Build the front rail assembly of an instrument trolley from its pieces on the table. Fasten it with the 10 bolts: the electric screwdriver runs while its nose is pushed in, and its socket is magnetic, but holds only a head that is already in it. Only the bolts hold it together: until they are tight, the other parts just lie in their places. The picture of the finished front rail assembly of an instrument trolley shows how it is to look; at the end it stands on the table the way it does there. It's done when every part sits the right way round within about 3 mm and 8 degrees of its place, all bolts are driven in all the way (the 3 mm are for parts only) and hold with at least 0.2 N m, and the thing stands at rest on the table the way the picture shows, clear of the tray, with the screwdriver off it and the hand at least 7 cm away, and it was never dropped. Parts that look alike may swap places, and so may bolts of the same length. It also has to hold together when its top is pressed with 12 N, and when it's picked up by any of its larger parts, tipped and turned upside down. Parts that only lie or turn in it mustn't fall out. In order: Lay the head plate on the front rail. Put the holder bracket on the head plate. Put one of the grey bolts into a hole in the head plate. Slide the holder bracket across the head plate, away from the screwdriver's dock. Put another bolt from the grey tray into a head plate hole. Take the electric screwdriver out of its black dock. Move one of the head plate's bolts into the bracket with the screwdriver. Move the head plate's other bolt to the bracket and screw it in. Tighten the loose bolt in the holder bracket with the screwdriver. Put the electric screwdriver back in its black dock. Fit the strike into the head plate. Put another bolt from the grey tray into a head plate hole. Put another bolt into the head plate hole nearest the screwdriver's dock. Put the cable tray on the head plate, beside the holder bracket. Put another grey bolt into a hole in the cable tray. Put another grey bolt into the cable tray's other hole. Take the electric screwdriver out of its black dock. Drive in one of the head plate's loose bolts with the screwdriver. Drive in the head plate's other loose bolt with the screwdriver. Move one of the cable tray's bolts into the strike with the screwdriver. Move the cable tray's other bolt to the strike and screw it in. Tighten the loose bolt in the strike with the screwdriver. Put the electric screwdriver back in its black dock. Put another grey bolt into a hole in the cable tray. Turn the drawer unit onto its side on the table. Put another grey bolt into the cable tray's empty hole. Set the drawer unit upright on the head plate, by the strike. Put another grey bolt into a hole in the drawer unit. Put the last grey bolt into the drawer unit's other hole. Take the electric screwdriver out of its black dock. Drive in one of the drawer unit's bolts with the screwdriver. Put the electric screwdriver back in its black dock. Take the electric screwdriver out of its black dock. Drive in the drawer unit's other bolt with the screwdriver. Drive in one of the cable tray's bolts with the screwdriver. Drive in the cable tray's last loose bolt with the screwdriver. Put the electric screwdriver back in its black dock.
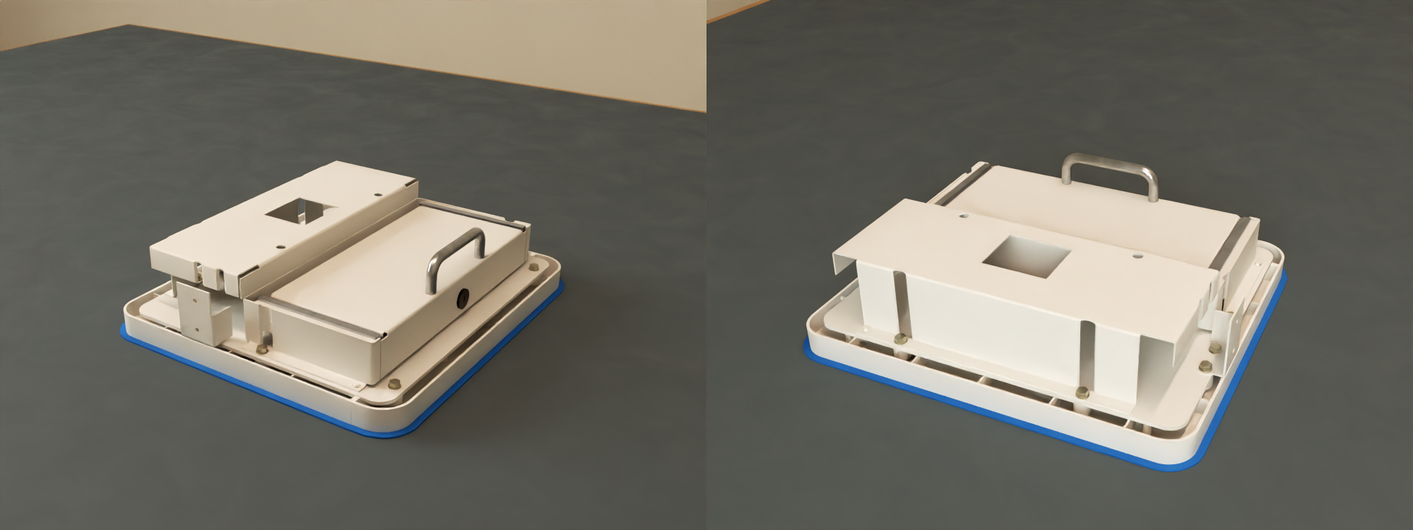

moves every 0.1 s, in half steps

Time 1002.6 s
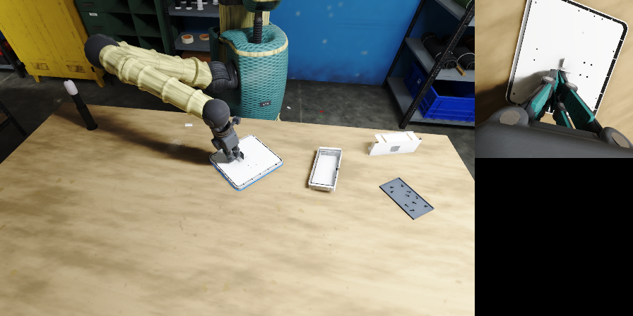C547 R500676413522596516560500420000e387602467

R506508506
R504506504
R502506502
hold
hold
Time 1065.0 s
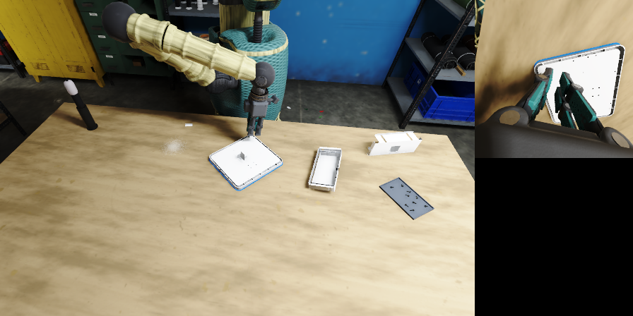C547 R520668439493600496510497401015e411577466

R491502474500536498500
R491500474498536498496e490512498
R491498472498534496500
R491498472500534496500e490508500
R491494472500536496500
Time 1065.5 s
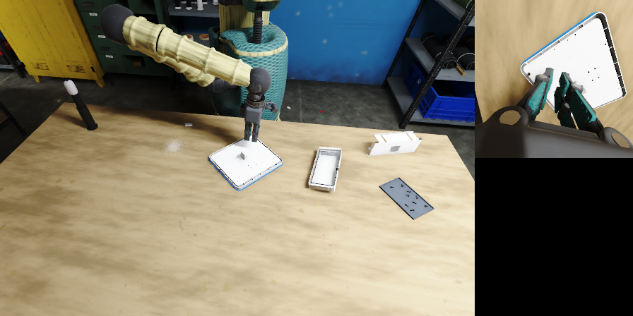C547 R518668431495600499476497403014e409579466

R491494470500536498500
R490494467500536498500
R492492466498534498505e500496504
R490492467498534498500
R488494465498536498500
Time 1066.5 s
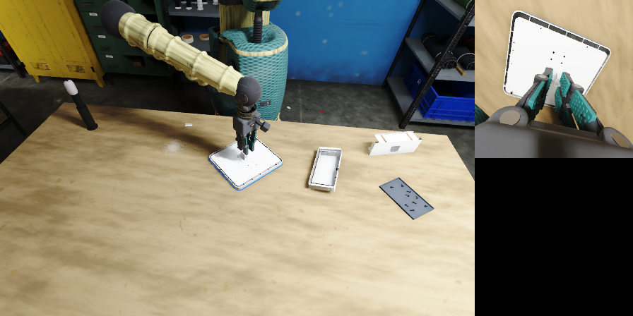C547 R511666414500600500422500437017e409577469

R498522494
R500518500
R500508502
hold
hold
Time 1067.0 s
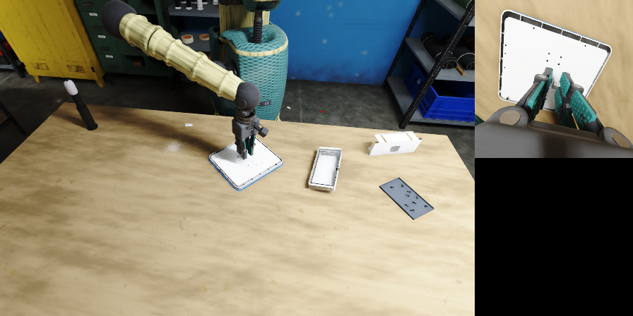C547 R511670413500600500420499439017e410577468

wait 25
R500502500500500500493
R502510496
R502516496e502506490
R502518498
R500516502
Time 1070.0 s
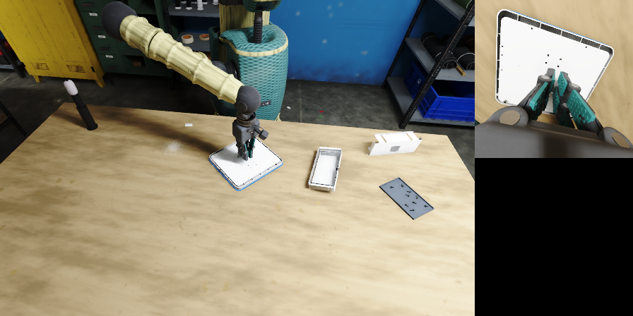C547 R511673412500600500420499439009e410577467

R500512502
R500506502
hold
R500500502
R500500502500502500491
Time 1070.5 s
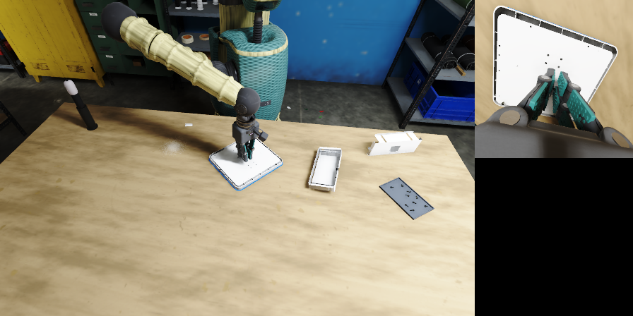C547 R511674413500600500420499439009e410578466

hold
hold
hold
hold
hold
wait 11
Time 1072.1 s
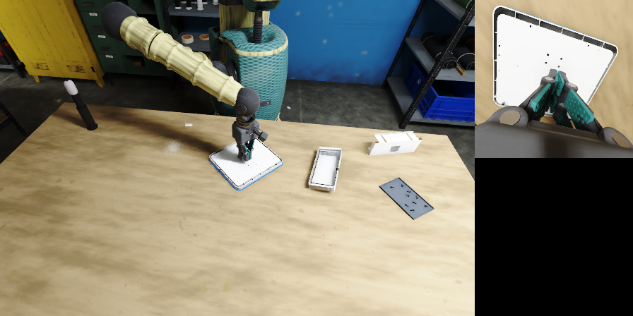C547 R511674413500600500420499440001e410578467

R502496500
R502484500
R510474502e504494504
R532470509500498500500
R553474519
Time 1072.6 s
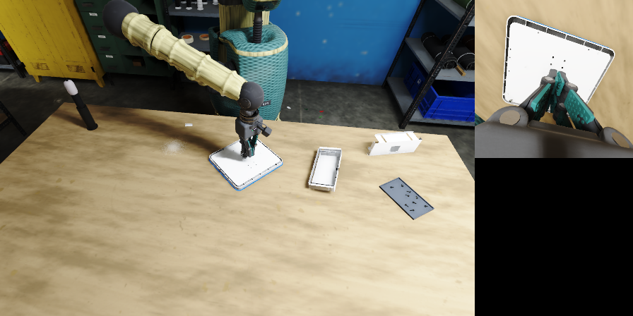C547 R516669414500600499420499439001e412576467

R573486525e557472487
R583496530
R587498532e569472483
R583498534
R567508529
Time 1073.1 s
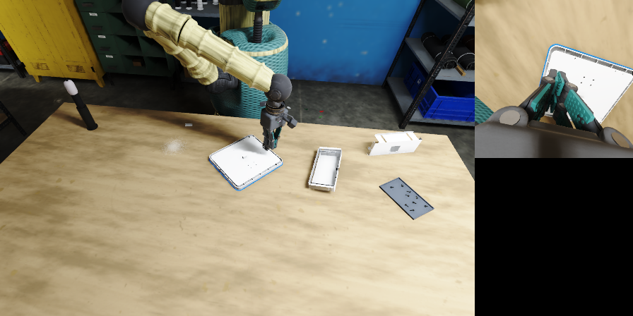C547 R537668423499600499420499439001e431567464

R545518520
R520522509
R504518500e499510488
R500508498500500498500
R500502500
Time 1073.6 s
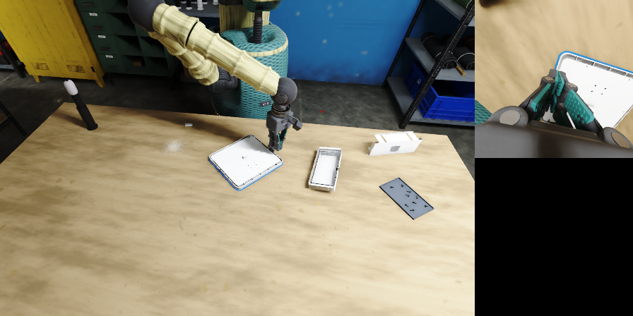C547 R541672424500600500420500439001e436567461

hold
hold
hold
hold
hold
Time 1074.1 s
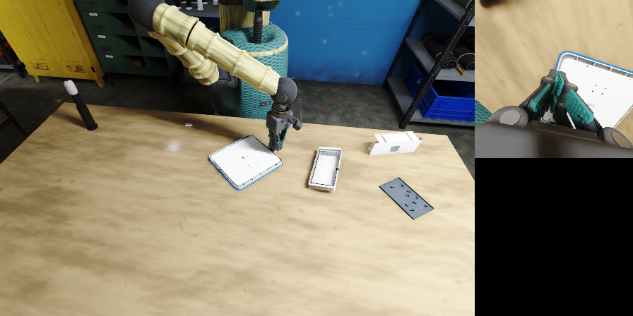C547 R541672424500600500420500439001e436567461

hold
hold
hold
hold
hold
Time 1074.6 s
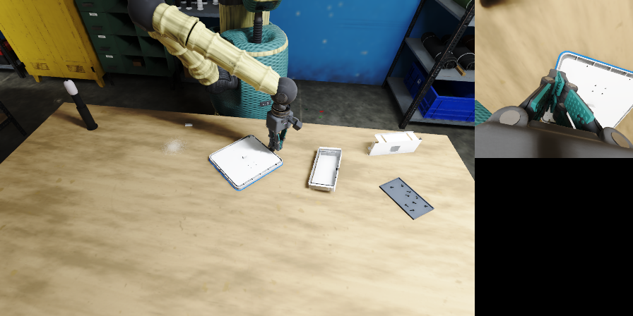C547 R541672424500600500420500439001e436567461

hold
hold
hold
hold
hold
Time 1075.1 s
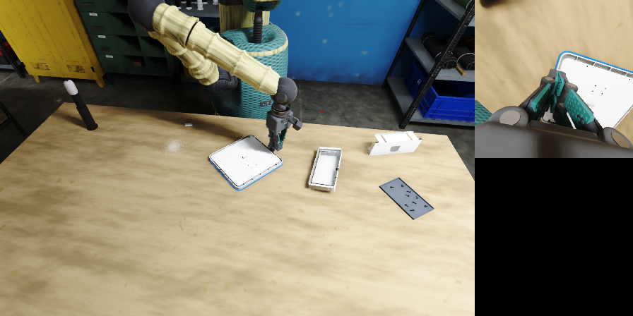C547 R541672424500600500420500439001e436567461

hold
hold
hold
hold
hold
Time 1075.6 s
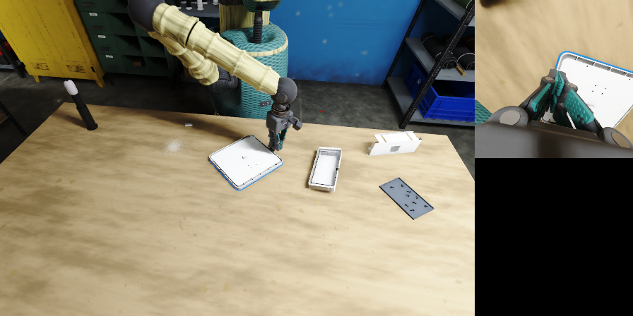C547 R541672424500600500420500439001e436567461

hold
hold
hold
hold
hold
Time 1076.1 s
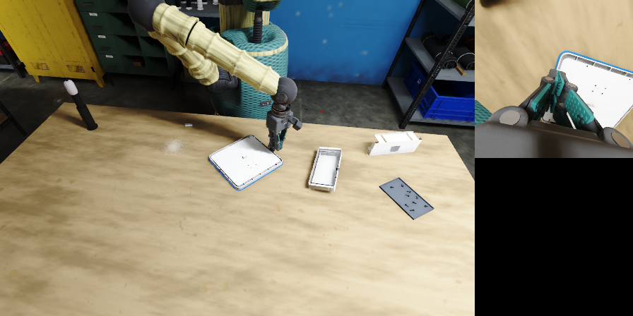C547 R541672424500600500420500439001e436567461

hold
hold
hold
hold
hold
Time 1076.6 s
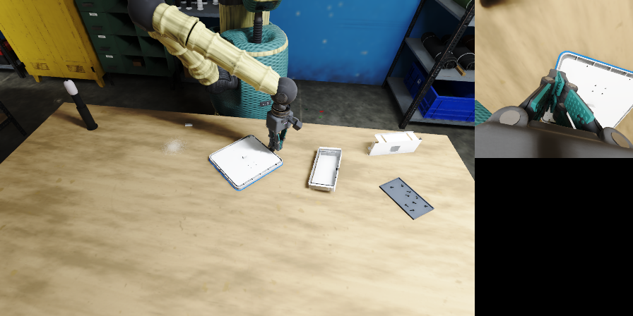C547 R541672424500600500420500439001e436567461

hold
hold
hold
hold
hold
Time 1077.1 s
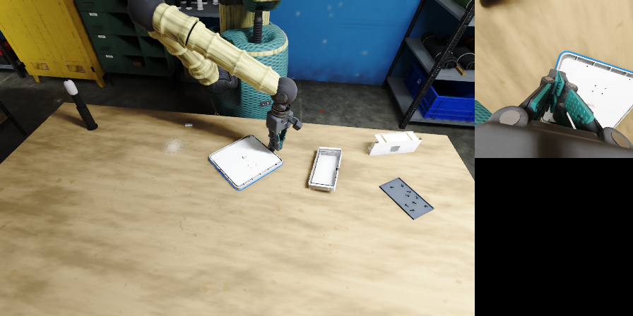C547 R541672424500600500420500439001e436567461

hold
hold
hold
hold
hold
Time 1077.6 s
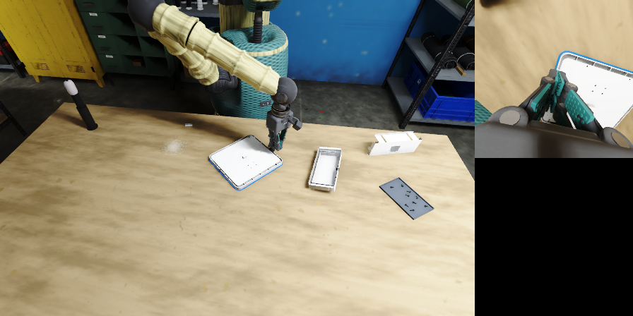C547 R541672424500600500420500439001e436567461

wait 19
R500500500
R500504500498500502500
R500508500498500504500
R500508500
R500506500498500502500
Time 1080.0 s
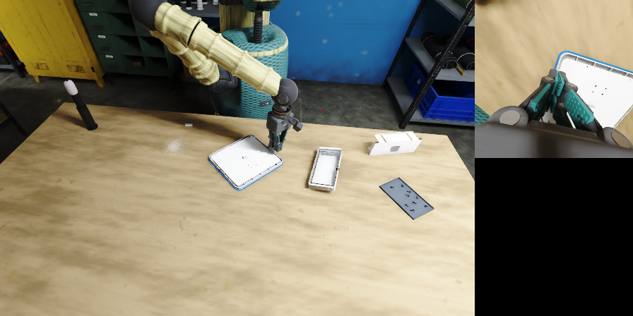C547 R541674424498600498420498439001e438566461

R500506500
R500504500
R500502500
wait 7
R500502500
hold
R498502502
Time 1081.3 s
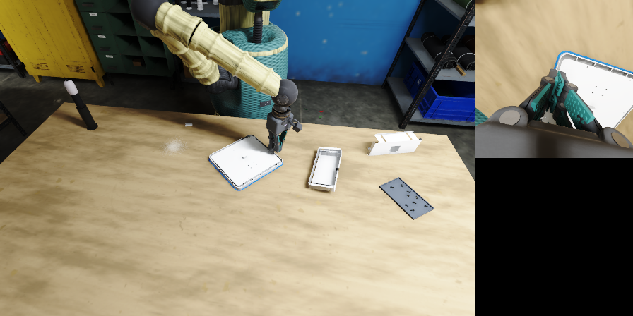C547 R541674424498600498420497439001e439566461

hold
hold
R500504500
hold
hold
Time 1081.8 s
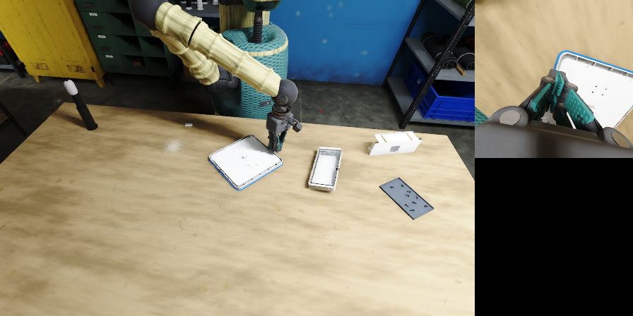C547 R541674424498600498420497439001e438566461

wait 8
R500502500500500500514
hold
R500502500500500500506
hold
hold
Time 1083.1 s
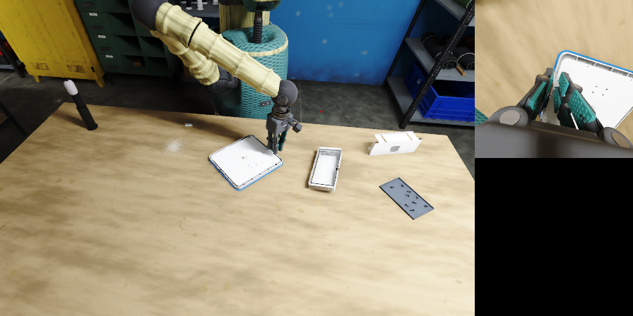C547 R541675424498600498420497439005e439566461

hold
hold
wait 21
R500496502
R500490502500500500503
R502484502
